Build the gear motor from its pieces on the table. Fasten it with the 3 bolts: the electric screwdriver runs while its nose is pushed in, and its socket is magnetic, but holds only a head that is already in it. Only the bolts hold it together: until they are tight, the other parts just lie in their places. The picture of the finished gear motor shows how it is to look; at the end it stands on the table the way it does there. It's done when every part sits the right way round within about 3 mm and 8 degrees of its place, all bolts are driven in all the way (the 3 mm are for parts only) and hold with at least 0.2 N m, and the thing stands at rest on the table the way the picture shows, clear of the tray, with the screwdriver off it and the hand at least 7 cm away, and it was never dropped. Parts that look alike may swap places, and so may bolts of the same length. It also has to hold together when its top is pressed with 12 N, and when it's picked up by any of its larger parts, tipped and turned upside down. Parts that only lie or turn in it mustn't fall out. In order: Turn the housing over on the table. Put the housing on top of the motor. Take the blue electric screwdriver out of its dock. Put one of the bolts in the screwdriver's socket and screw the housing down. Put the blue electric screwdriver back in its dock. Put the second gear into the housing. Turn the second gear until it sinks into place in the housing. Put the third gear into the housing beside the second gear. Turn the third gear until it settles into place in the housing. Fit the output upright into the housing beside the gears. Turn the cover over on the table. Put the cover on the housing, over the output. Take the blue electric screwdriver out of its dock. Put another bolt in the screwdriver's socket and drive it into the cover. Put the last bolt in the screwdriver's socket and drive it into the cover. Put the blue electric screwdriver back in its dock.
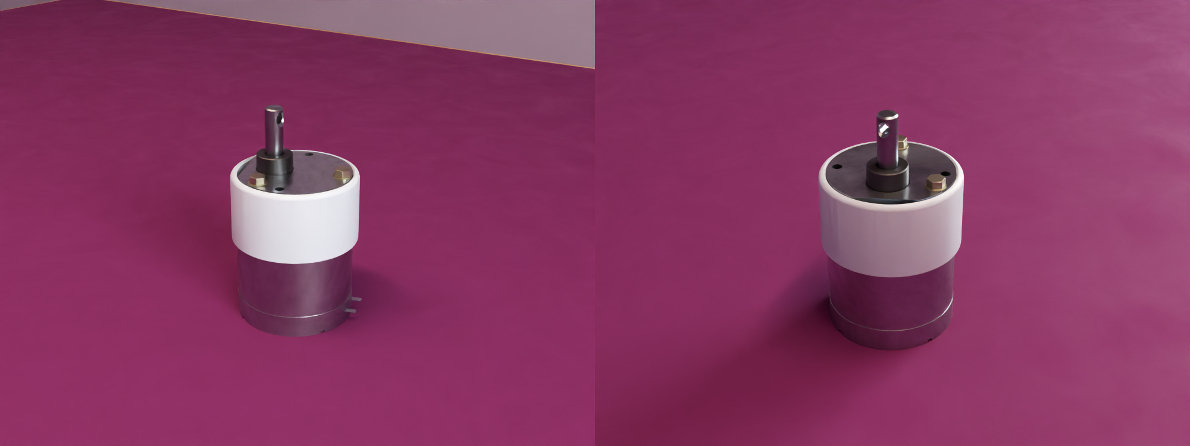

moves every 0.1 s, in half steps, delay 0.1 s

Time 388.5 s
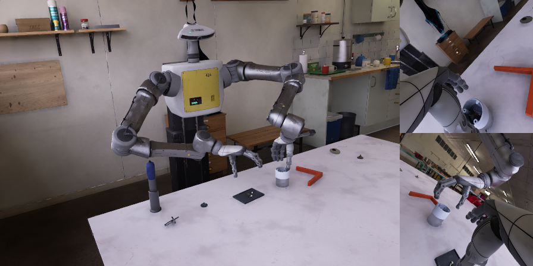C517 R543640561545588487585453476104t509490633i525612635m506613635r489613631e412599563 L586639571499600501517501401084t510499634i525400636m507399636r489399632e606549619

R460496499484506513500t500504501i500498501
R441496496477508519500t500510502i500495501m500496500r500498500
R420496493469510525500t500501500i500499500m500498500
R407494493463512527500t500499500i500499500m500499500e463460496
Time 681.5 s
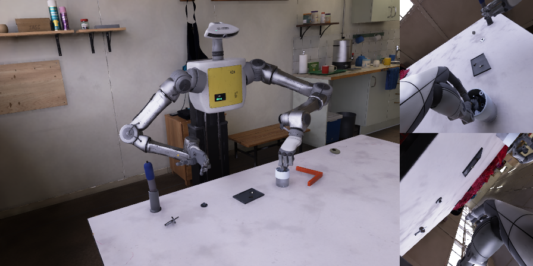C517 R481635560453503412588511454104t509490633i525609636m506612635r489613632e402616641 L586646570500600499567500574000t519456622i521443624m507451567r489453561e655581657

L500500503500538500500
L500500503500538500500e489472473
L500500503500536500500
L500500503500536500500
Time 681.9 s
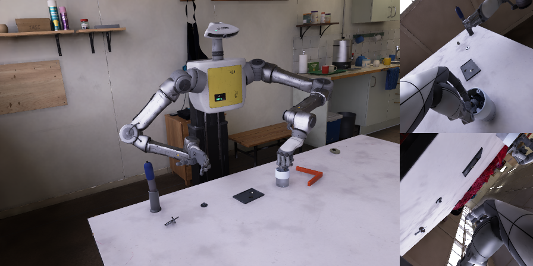C517 R481635560453503412588511454104t509490633i525609636m506612635r489613632e402615641 L586646570500600499585501553000t519456622i521443624m507451567r489453561e654574652

L500500503500538500500
L500498503502538499500
L500498503502538499500
L500500503500528500500
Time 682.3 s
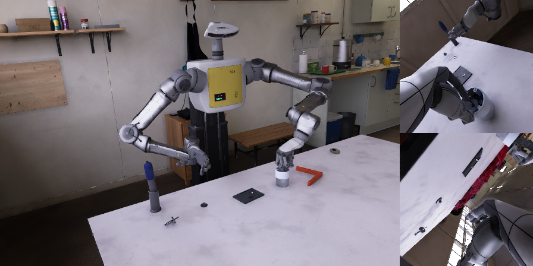C517 R481635560453503412588511454104t509490633i525609636m506612635r489613632e402615641 L586646570500600499596500529000t519456622i521443624m507451567r489453561e651573648

L501502504
hold
hold
hold
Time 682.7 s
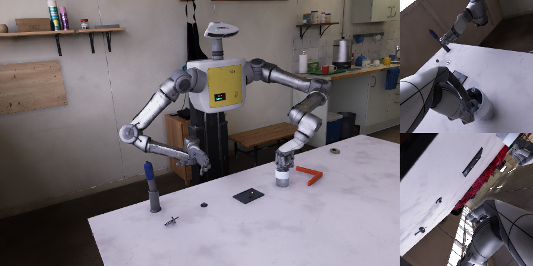C517 R481635560453503412588511454104t509490633i525609636m506612635r489613632e402615641 L586646570500600499599501516000t519456622i521443624m507451567r489453561e649574646

Lt502493497
Lt502493497
Lt502494498i501507496
Lt501497499i500503498
Lt500501500i500499500
hold
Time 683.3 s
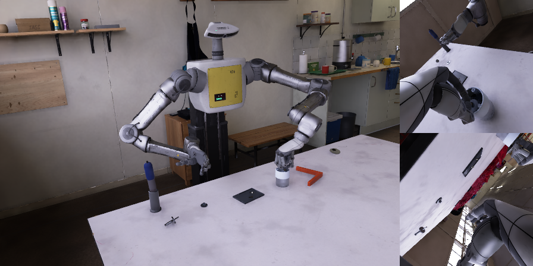C517 R481635560453503412588511454104t509490633i525609636m506612635r489613632e402615641 L586646570500600499599500516000t519456622i521443624m507451567r489453561e649574646

L503500503500500500500t500502500i500499500
Li500499500
Lt500503500i500497500
Lt500503500i500495500
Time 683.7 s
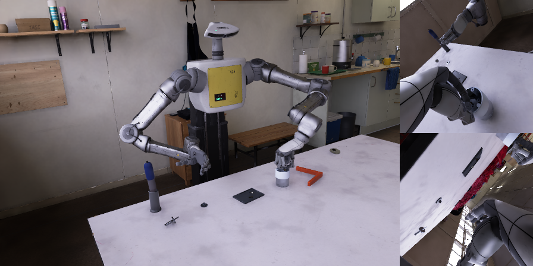C517 R481635560453503412588511454104t509490633i525609636m506612635r489613632e402615641 L586647570500600499599500516000t518458622i521442623m507451567r489453561e649574646

hold
Li499497500m500501504r500501503
Lt500501500m500501506r500501506
L500494503i499500500m499501506
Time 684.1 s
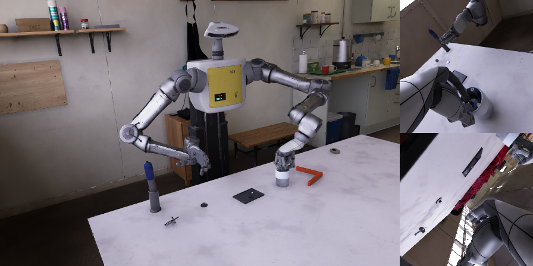C517 R481635560453503412588511454104t509490633i525609636m506612635r489613632e402615641 L586647570500600499599500516000t518461622i521437623m507451568r489454561e649574646

L500488500i499500500m499500507r500501506
L501482494m499500506r500502505
L503478487m500500505r500502504
L503480485m500500503
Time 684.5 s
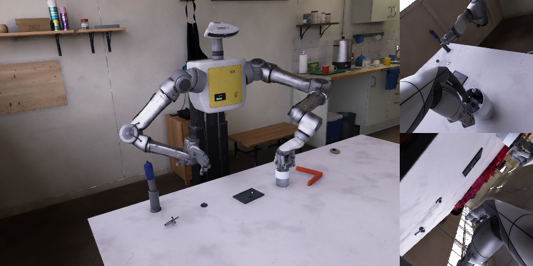C517 R481635560453503412588511454104t509490633i525609636m506612635r489613632e402615641 L586645569500600499599500516000t518461622i519437623m506452577r489456569e649573645

L503484485r500500501
L502490490
Lm500500501
hold
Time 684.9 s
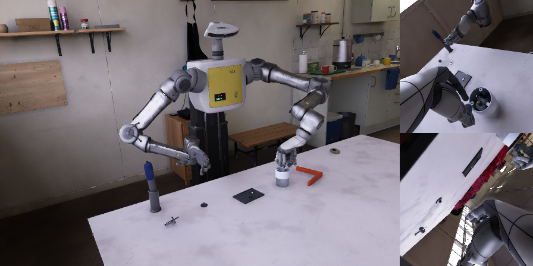C517 R481635560453503412588511454104t509490633i525609636m506612635r489613632e402615641 L587642566500600499599500516000t518461622i519437624m507453579r489456571e647572643

hold
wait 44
L496494498502498499500
L489490493e489488483
L475488482503494497500
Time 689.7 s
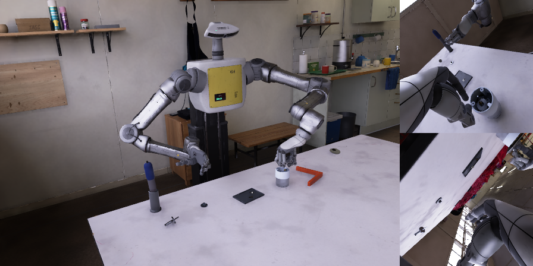C517 R481635560453503412588511454104t509490633i525609636m506612635r489613632e402615641 L586641565500600500599500517000t518461622i519437624m507453580r489456571e647572643

L465490472506490495500
L454496462508488494500
L449504459509488492500
L454514465508488494500
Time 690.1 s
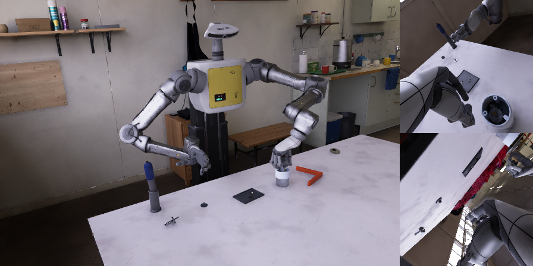C517 R481635560453503412588511454104t509490633i525609636m506612635r489613632e401616641 L578640559503600505597496524000t518461622i519437624m507453580r489456571e640569636

L466520474506490495500
L482522487505492496500
L492516493
L499510498500498497500
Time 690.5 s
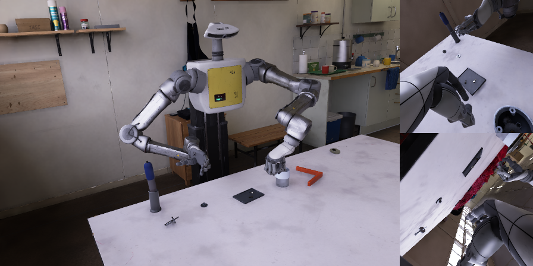C517 R481635560453503412588511454104t509490633i525609636m506612635r489613632e402616641 L572644554506599511595491530000t518461622i519437624m507453580r489456571e630571629

hold
L500498503
hold
hold
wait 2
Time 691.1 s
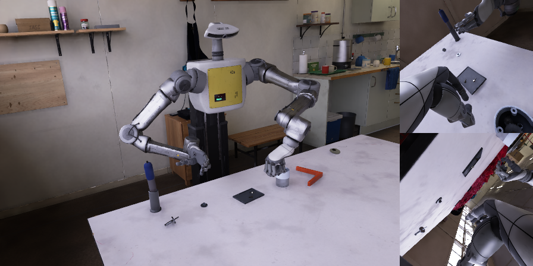C517 R481635560453503412588511454104t509490633i525609636m506612635r489613632e402616641 L572645553507599511595490530000t518461622i519437624m507453580r489456571e628571628

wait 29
L505498509498500501500
L512496518497500503500e520496512
L526496533494500505500
L542494549491498508500
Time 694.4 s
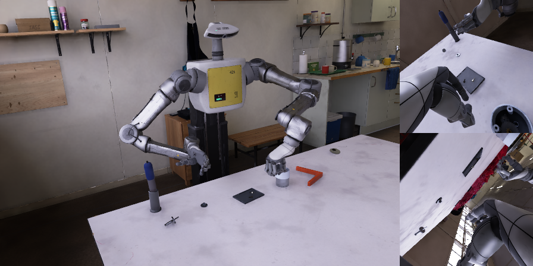C517 R481635560453503412588511454104t509490633i525609636m506612635r489613632e402616641 L573645555506599509595491530000t518461622i519437624m507453580r489456571e631571629

L550496560489498509500
L550492562489500509500e577500567
L543494553491500508500
L530494537494500505500
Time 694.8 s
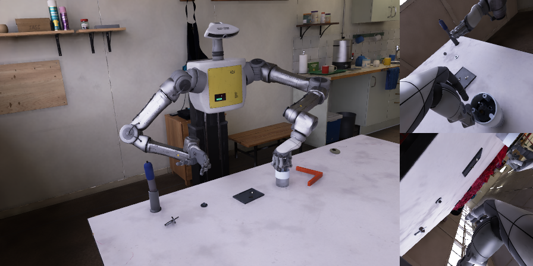C517 R481635560453503412588511454104t509490633i525609636m506612635r489613632e402616641 L583644566501600501595499531000t518461622i519437624m507453580r489456571e646571642

L516496520
L506498511
hold
hold
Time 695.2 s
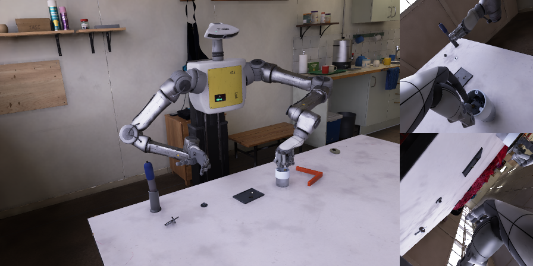C517 R481635560453503412588511454104t509490633i525609636m506612635r489613632e401616641 L586644570499600499595501531000t518461622i519437624m507453580r489456571e652571648

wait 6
L500498503498500501500
hold
hold
hold
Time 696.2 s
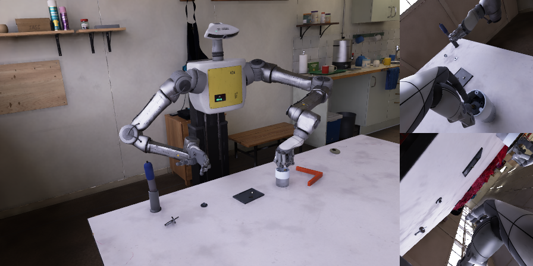C517 R481635560453503412588511454104t509490633i525609636m506612635r489613632e401616641 L586644570499600499595502531000t518461622i519437624m507453580r489456571e652571648

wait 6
L501502502
L501506502
L503510503
L503514503
L503514503
